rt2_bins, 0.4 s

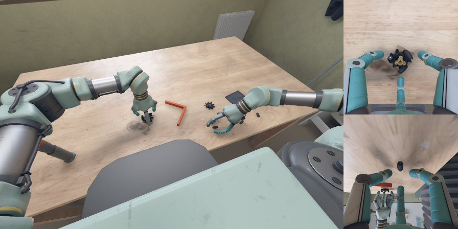R 315 -324 790, 9 61 -79, -79 53 31, 44, tips 0 -30 147, 26 15 146, -26 15 146. L 481 -22 799, 0 1 -100, 49 -87 0, 84, tips 0 50 146, 43 -25 147, -43 -25 146. Base. Camera 93 -27 1328, 54 -19 -82, -33 -94 0

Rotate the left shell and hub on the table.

0 128 128 128 128 128 128 175 128 128 128 128 128 128 128 128 128 128 128 125 128 128 128 105 128 128 128 128 128 128 128 128 128 128 128 128
